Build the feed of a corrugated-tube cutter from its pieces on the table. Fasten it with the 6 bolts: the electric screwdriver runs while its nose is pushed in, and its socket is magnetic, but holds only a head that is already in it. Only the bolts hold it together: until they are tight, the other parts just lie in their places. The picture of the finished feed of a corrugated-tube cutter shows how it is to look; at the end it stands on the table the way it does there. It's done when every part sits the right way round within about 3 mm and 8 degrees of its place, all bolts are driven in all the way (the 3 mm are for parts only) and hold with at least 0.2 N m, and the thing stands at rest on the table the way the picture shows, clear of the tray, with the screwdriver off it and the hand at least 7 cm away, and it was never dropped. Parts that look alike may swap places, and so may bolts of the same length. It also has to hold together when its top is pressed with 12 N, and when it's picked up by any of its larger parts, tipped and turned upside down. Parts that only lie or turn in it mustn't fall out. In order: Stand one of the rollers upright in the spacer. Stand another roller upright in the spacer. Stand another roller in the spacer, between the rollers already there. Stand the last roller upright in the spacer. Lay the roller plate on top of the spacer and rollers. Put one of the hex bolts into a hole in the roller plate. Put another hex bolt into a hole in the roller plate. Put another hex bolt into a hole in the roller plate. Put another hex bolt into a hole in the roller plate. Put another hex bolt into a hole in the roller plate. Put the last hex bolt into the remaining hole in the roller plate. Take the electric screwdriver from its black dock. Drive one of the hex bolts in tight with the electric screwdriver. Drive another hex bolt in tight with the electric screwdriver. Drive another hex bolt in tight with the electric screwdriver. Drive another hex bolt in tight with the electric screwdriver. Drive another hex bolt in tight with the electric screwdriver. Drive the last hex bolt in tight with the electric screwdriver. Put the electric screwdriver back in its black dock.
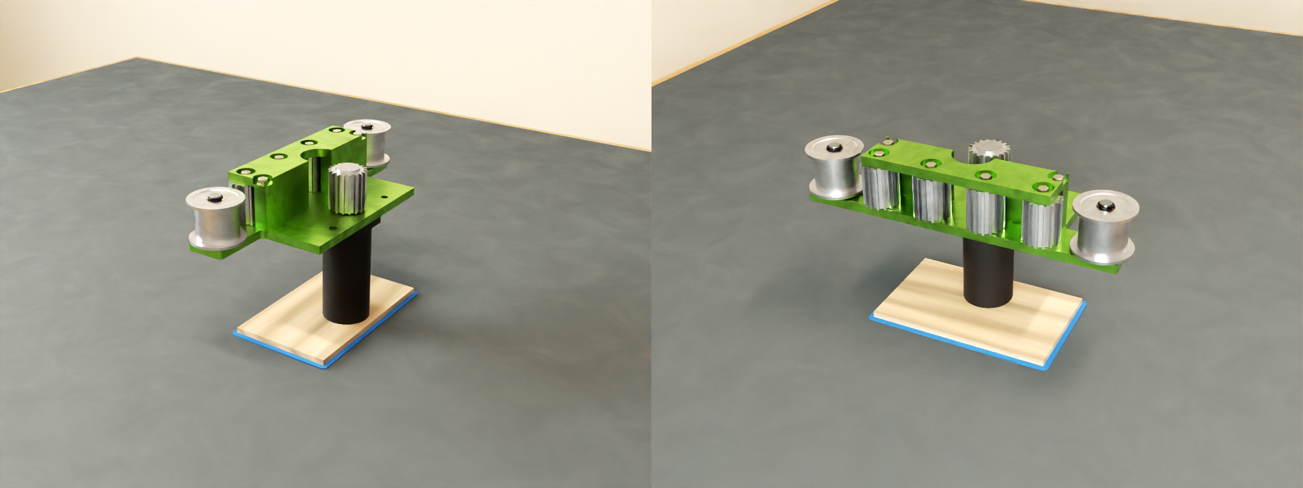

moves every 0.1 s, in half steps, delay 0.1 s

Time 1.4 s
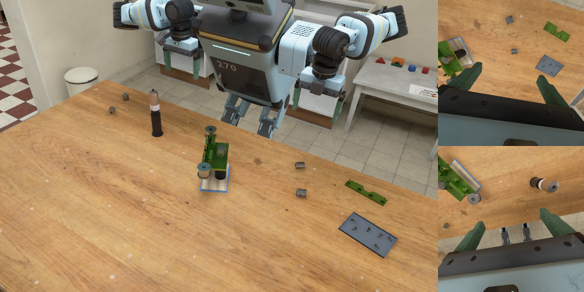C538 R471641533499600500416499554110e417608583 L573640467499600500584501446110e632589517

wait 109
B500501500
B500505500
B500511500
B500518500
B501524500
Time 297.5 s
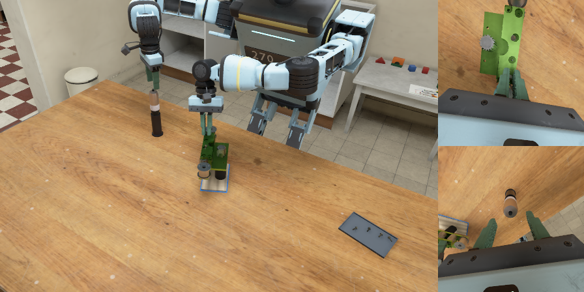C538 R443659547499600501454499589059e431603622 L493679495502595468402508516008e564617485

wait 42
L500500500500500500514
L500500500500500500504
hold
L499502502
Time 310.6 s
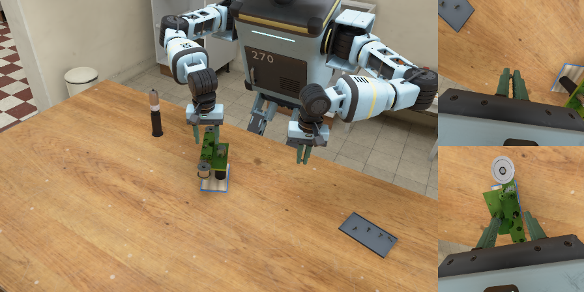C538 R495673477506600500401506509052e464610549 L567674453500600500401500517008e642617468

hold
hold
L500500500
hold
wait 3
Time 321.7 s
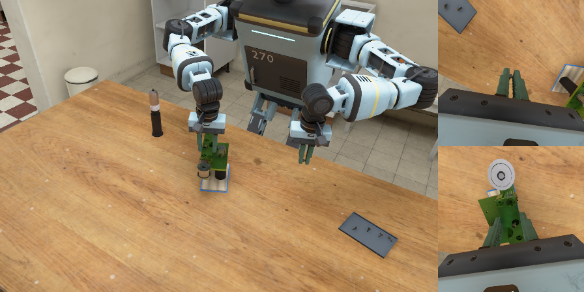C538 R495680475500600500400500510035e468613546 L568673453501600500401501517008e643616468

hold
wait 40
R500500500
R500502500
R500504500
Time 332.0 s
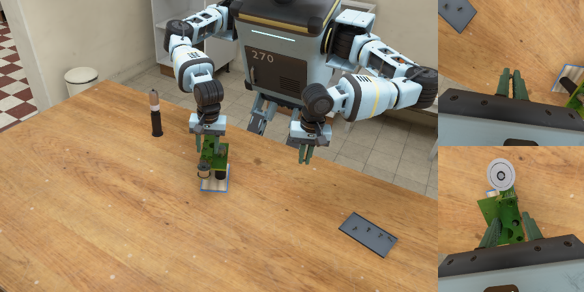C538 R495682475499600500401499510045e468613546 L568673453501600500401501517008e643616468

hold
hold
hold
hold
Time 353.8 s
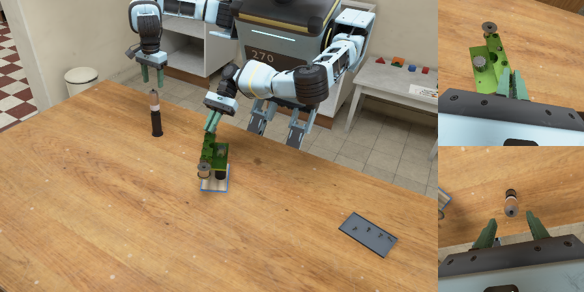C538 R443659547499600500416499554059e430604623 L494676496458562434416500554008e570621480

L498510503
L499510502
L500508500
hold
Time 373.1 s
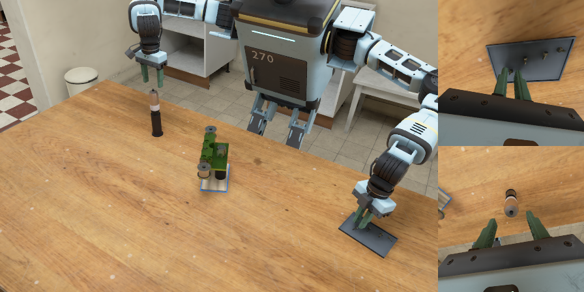C538 R443659547499600500416499554059e430604623 L612712424484598494539501408014e666625480

L500514500
L500510500500502500500
L500508500
hold
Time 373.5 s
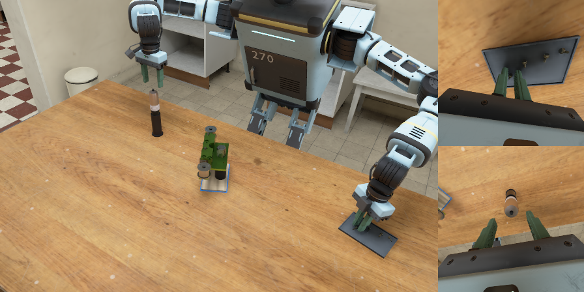C538 R443659547499600500416499554059e430604623 L612714424483598494536501407014e665625479

hold
L500500500500500500486
hold
hold
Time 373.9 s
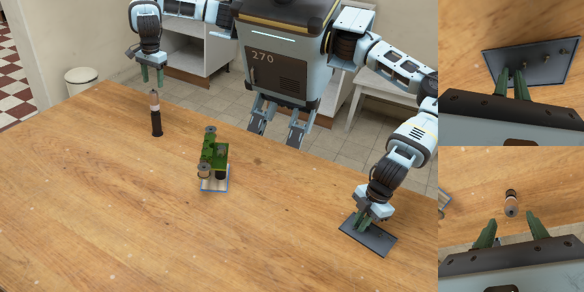C538 R443659547499600500416499554059e430604623 L612715424484598494536501407009e665626479

hold
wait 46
L500496500
L496490502498502499500
L488480504496508500500
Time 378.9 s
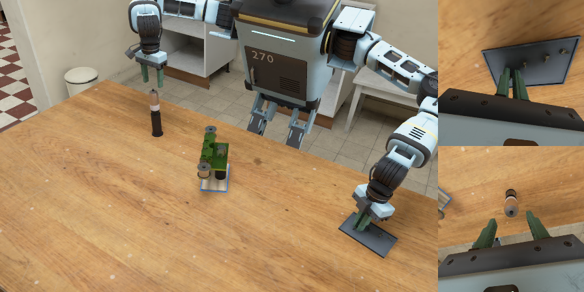C538 R443659547499600500416499554059e430604623 L612714424484598494536501407008e665626479

L480472506493514500500
L469464509488520500500
L455458514484526499500
L441454522481534497500e501482498
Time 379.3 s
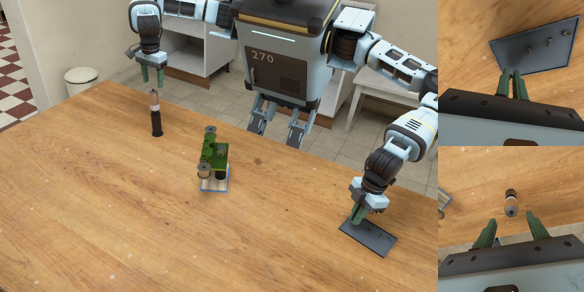C538 R443659547499600500416499554059e430604622 L605706426483598488521492403008e667623480

L431450527478542498500
L422450529474546496500
L418454529474546493500
L413458530472546492500
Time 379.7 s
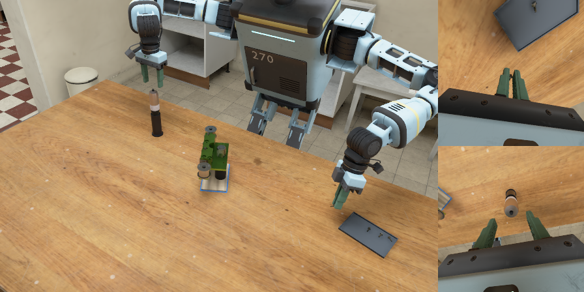C538 R443659547499600500416499554059e430605622 L591697431481595477493476403008e666621479

L411462529470546491500
L408462529470546488500e449490472
L410462531471546486500
L409464532471546486500
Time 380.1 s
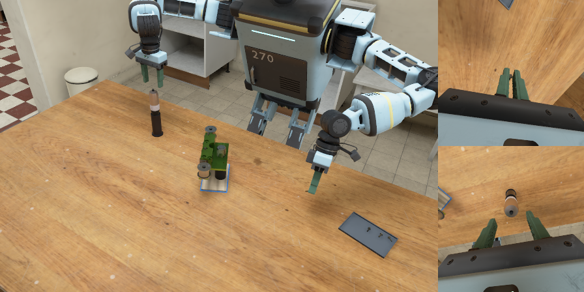C538 R443658547498600500416499554059e430603623 L569687438478590462454456422008e655619473

L410472533470544484500e427492470
L408468534470542481500
L408468534468542480500
L408470534469540478500e402484479
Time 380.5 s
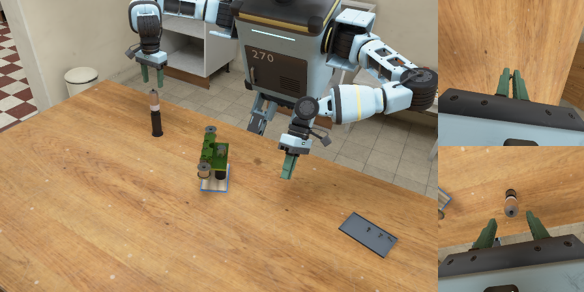C538 R443659547499600500416499554059e430604622 L551681445476584452430451449008e642617468

L405472535469540478500
L405474535468538475500e388476493
L406474533468536475500
L410478531469536474500
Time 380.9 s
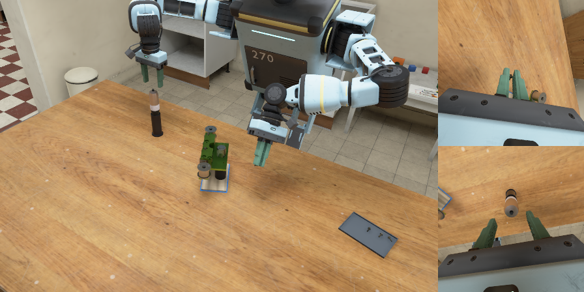C538 R443658547498600500416499554059e430604623 L528674453474574439410458488008e613612465

L414486531470534472500e395480516
L418484529471530475500
L421488528473528476500
L429498526474524477500e414490531
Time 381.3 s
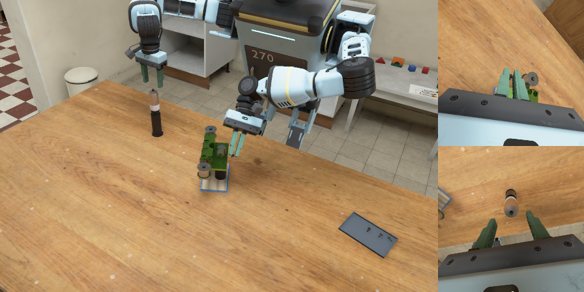C538 R443659547499600500416499554059e430604622 L512671458473567431404476515008e596609468

L436502523478520479500
L449506517482516484500
L463510514487514487500
L474514512490510489500
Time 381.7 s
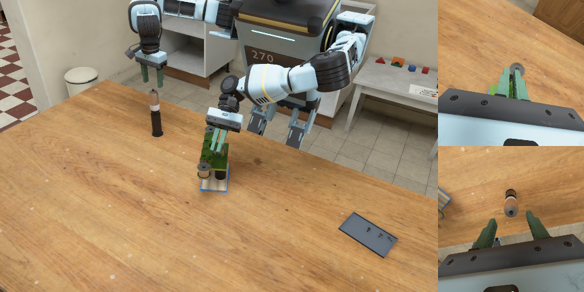C538 R443659547499600500416499554059e430604622 L498673463472559425405495532008e578609475

L481512507493506493500
L490510505496504495500
L494508501
L497506501
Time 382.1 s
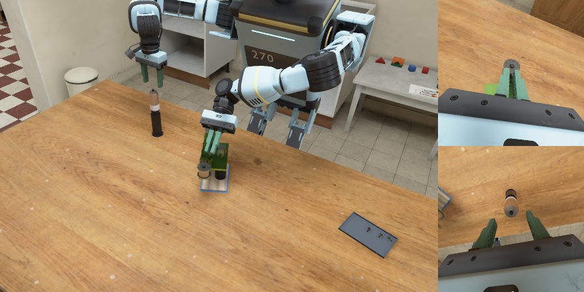C538 R443659547499600500416499554059e430604622 L496675464472558423406500535008e574610477

hold
hold
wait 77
L501504498
L501508498
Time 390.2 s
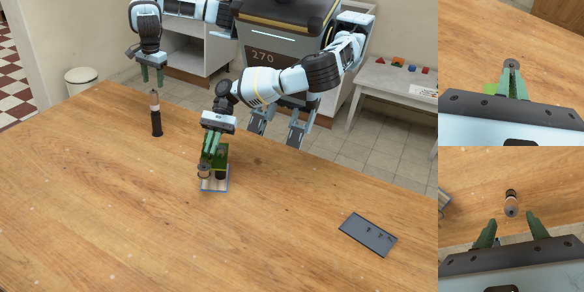C538 R443659547499600500416499554059e430604623 L495675464471558423406500535008e574610477

L501510498
L500510500
L500510500
L500508500
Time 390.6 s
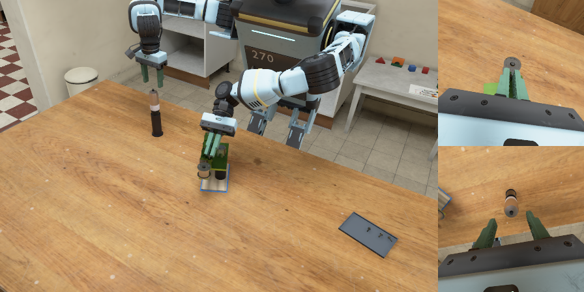C538 R443659547499600500416499554059e430604622 L496677464471557423406500535008e574612477

hold
L501508498
L499506497
hold
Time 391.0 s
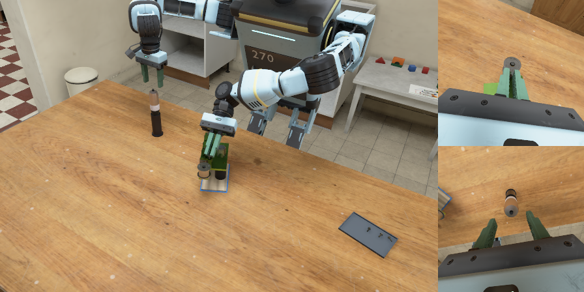C538 R443659547499600500416499554059e430604622 L496677464471557423406500535008e574612477

L499506497498500499500
L499504497494500501500
L501502498491500504500
L502502501487500506500
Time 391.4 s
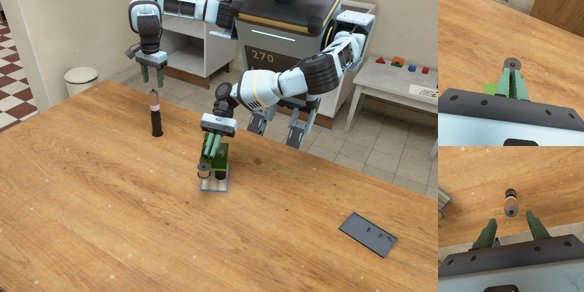C538 R443659547499600500416499554059e430604622 L496678464471554421406501535008e574613478

L501498503484500506500
L501500503485500505500
L501502503491500504500
L501504503496500502500
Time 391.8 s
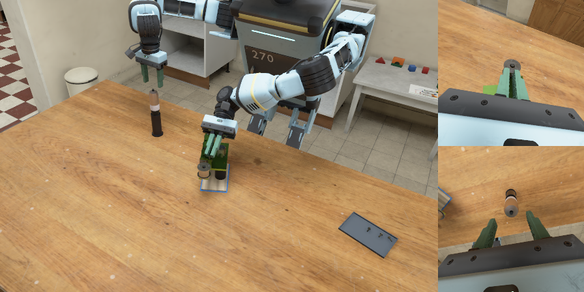C538 R443659547499600500416499554059e430604622 L496678464469545416406500535008e572614479

hold
hold
hold
hold
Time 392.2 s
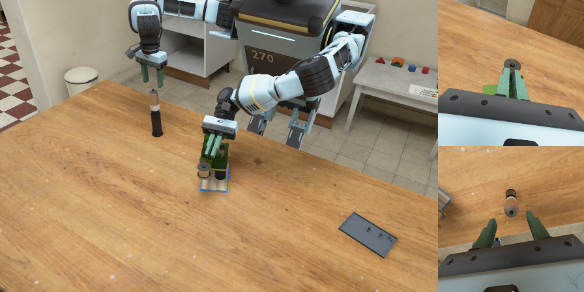C538 R443659547499600500416499554059e430604622 L496678464469544416406500535008e571615479

Le548610481
hold
L506506499
hold
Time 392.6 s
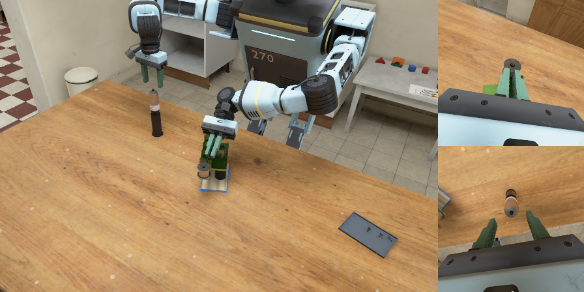C538 R443659546499600500416499554059e430604623 L496678464469544416406500535008e577628477

L499500502498500499514
L502502501500500500505e497492501
hold
hold
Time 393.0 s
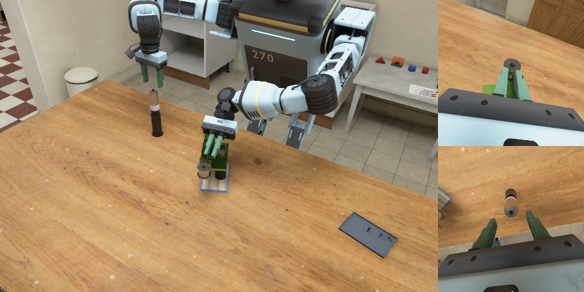C538 R443659547499600500416499554059e430604623 L496678464469544416406500535013e577627477

hold
L500500500
hold
hold
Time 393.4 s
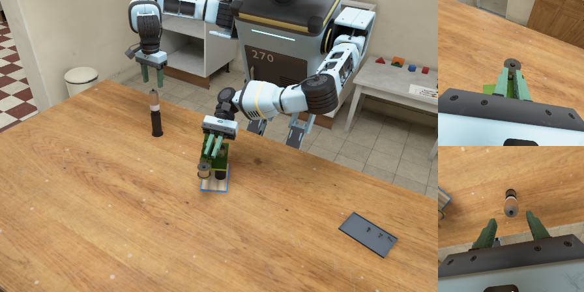C538 R443659547499600500416499554059e430604623 L496678464469544416406500535013e577627477

hold
hold
hold
hold
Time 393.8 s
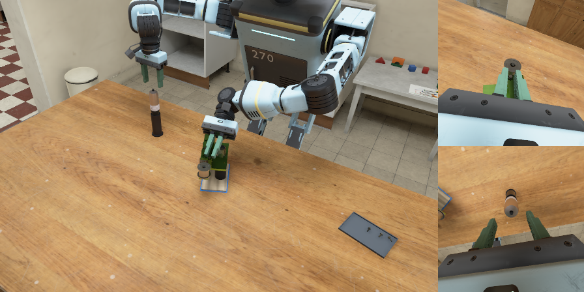C538 R443659547499600500416499554059e430604623 L496678464469544416406500535013e577627477

hold
hold
hold
hold
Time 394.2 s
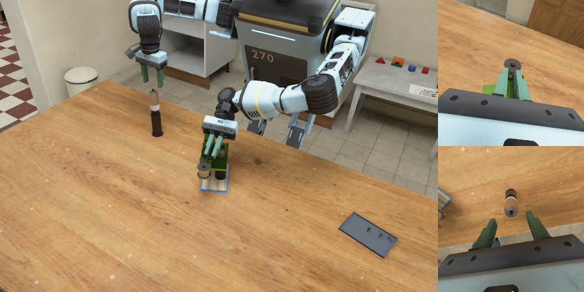C538 R443659547499600500416499554059e430604623 L496678464469544416406500535013e577627477

hold
hold
hold
hold
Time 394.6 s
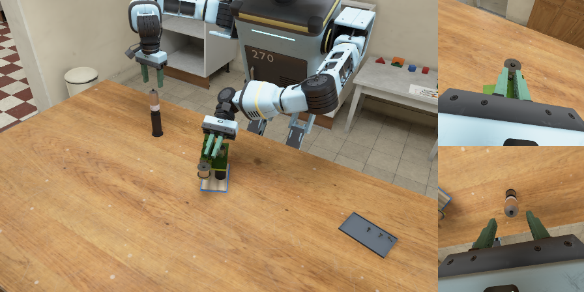C538 R443659547499600500416499554059e430604623 L496678464469544416406500535013e577627477

hold
hold
hold
hold
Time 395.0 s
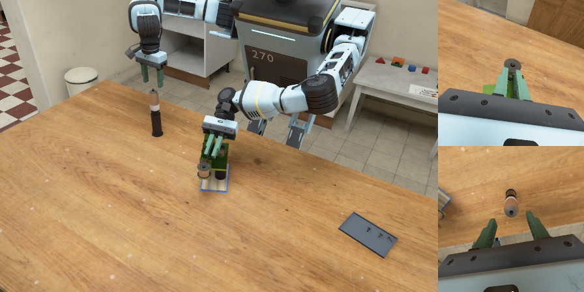C538 R443659547499600500416499554059e430604623 L496678464469544416406500535013e577627477

hold
hold
hold
hold
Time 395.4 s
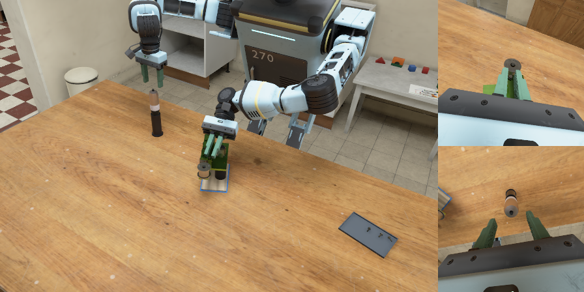C538 R443659547499600500416499554059e430604623 L496678464469544416406500535013e577627477

hold
hold
hold
hold
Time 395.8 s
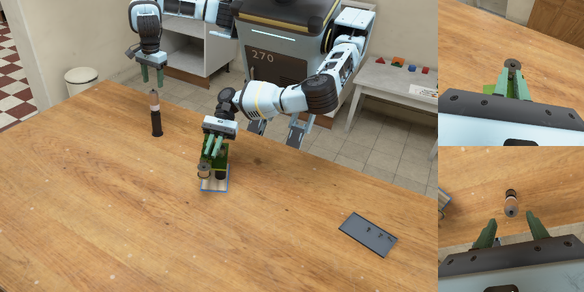C538 R443659547499600500416499554059e430604623 L496678464469544416406500535013e577627477

hold
hold
hold
hold
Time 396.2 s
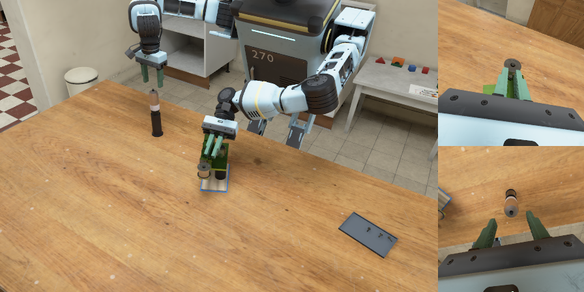C538 R443659547499600500416499554059e430604623 L496678464469544416406500535013e577627477

hold
hold
hold
hold
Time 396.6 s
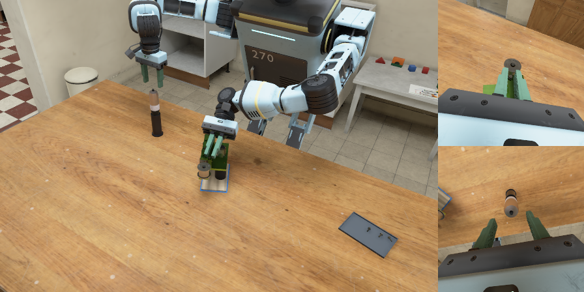C538 R443659547499600500416499554059e430604623 L496678464469544416406500535013e577627477

hold
hold
hold
hold
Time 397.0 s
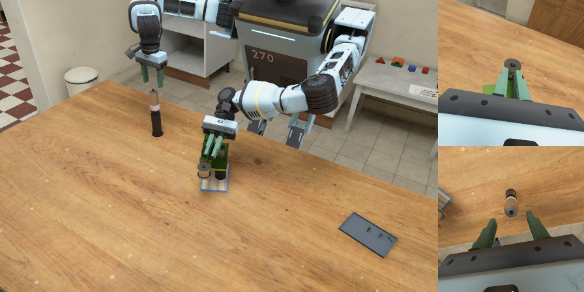C538 R443659547499600500416499554059e430604623 L496678464469544416406500535013e577627477

hold
hold
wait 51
L500496500e497488498
L501492498502500501500
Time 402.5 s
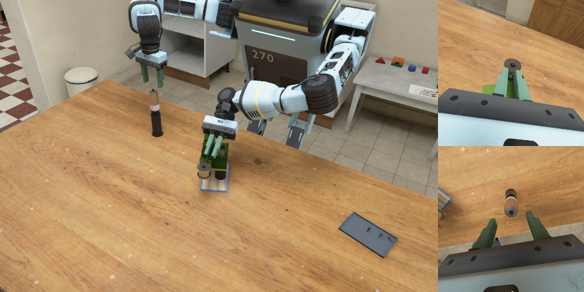C538 R443659547499600500416499554059e430604623 L496678464469544416406500535013e577627477

L507486493505498503500e504472493
L515480484509494508505e514458490
L529478473514490516500e525450483
L541480465519486519500e544456476
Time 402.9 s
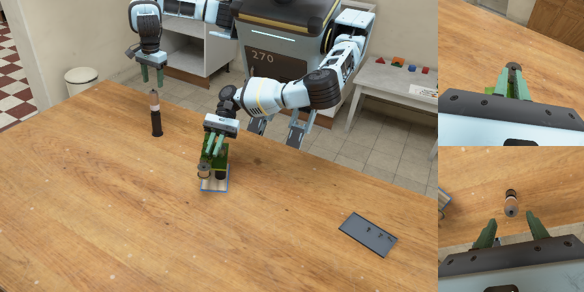C538 R443659547499600500416499554059e430604623 L498674462469546417406494532018e580618474

L554480456524482525500
L564478448530478531500e589490464
L576490447532474532500
L586494446534470533503
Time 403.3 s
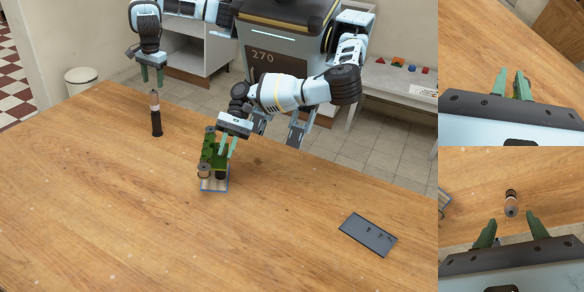C538 R443659547499600500416499554059e430604623 L511670452470556423406470515018e598616467

L594502448535468534500e616510481
L598508450534468533500
L599514456533466530500e614510499
L599516459534464529500
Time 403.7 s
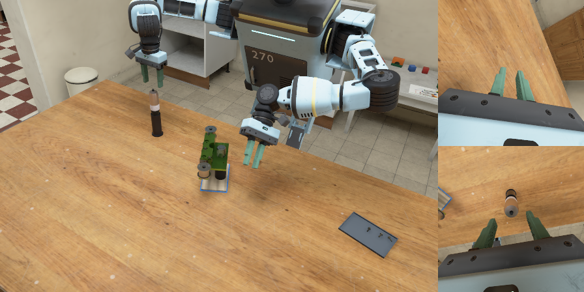C538 R443659547499600500416499554059e430604623 L531671441472567431417448482021e624618465

L598518460534464529500
L601524460532462528505e600508521
L598526460532460525500
L596526464532458525500
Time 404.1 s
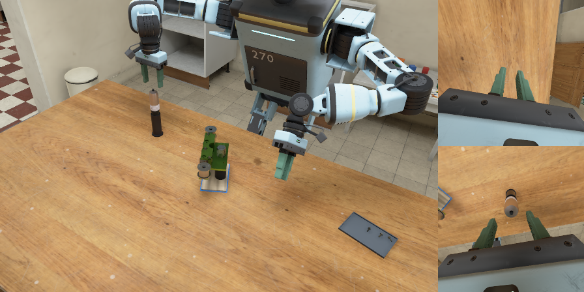C538 R443659547499600500416499554059e430604623 L551675434474576441436441451025e641620467

L596526468533458523500
L599526470532458520500e570496532
L600528473530456519500
L600532473530454516500
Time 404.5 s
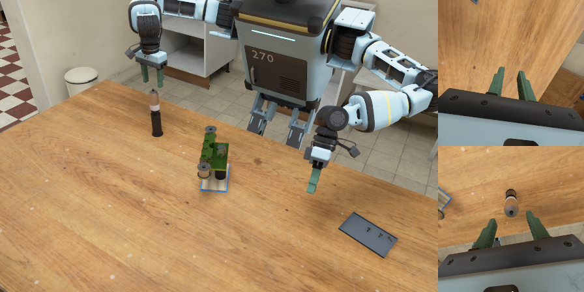C538 R443659547499600500416499554059e430604623 L575681426478586454471449419026e661621476

L599536475531454515503
L598534477529454514500
L597536478527454513495
L596538480527454510500
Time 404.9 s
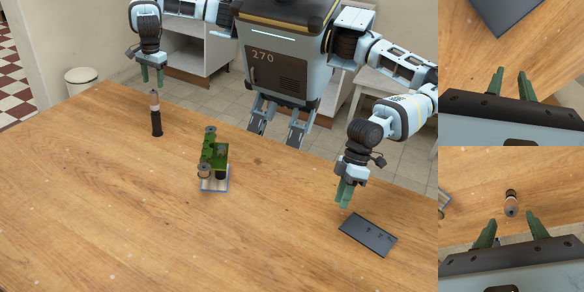C538 R443659547499600500416499554059e430604623 L593688421481592466503465406029e668621481

L590538486525456509500
L581538492523458508500
L573540497521462504500
L567542499519464503500
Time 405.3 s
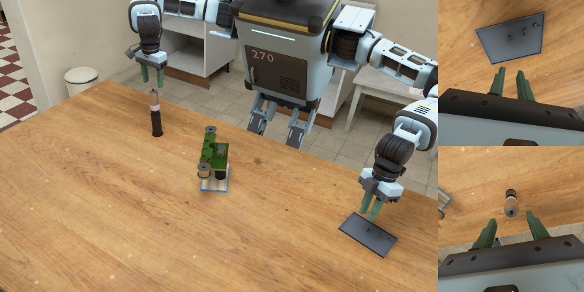C538 R443659547499600500416499554059e430604623 L615697418484596479540487409023e673622485

L555540499517468503500
L543538499513476501500
L532534501510482499500
L522528502507486500500e496500495
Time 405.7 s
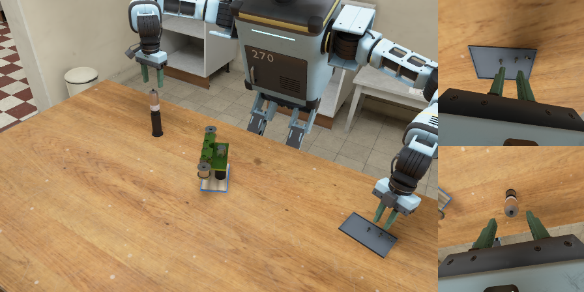C538 R443659547499600500416499554059e430604623 L626706418486598488559498419023e673624485

L514520504504492500500
L506512502503496499500
L503506502500498500500
hold
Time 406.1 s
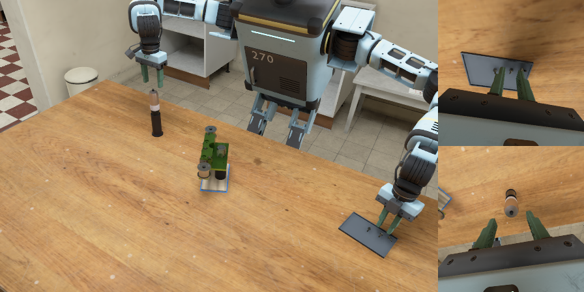C538 R443659547499600500416499554059e430604623 L629710418486599490563501423023e673624484

hold
hold
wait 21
L500500500500500500495
L501504498
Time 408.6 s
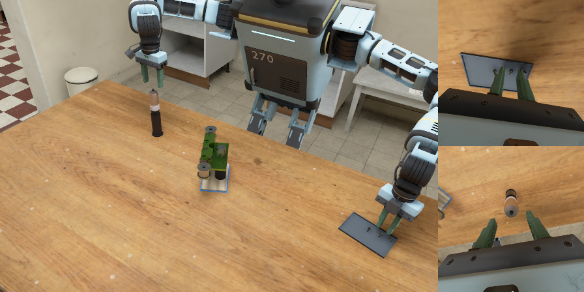C538 R443659547499600500416499554059e430604623 L629710419486598489563500423023e673624485

L499506497500500500493
L498512499
L499516497
L499516497
